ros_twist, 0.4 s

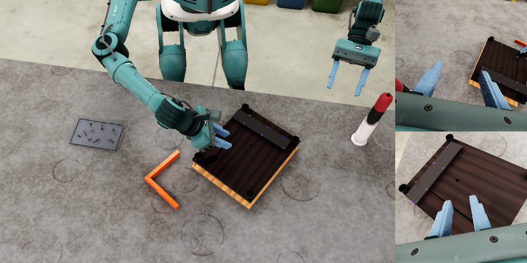R 601 -4 869, -1 71 -71, 100 1 0, 29. L 545 317 990, 75 -38 -55, -47 -88 -3, 62. Base. Camera 1181 -144 1830, -54 6 -84, 10 100 0

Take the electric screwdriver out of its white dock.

right_twist: {linear: {x: 0.000, y: 0.000, z: 0.000}, angular: {x: 0.00, y: 0.00, z: 0.00}}
right_gripper: {position: 0.029}
left_twist: {linear: {x: -0.079, y: 0.191, z: -0.079}, angular: {x: -0.05, y: -0.06, z: 1.14}}
left_gripper: {position: 0.062}
cmd_vel: {linear: {x: 0.000, y: 0.000}, angular: {z: 0.000}}
